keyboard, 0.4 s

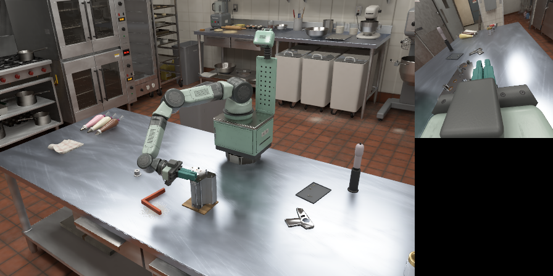R -90 774 1265, 91 8 -40, -41 5 -91, 6. Camera 947, -2 43 90, 100 4 0

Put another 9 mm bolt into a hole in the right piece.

> d1 f1 w1 x6
